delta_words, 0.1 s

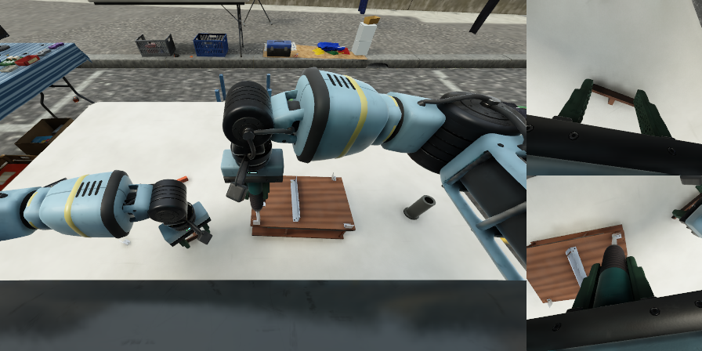R -17 366 237, 2 100 1, -100 2 0, 32. L -198 553 204, 0 100 0, -77 0 -64, 56. Base. Camera 610, 0 78 62, 100 0 0

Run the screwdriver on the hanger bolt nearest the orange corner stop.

R right 0 close 32 L right 0 B500500500
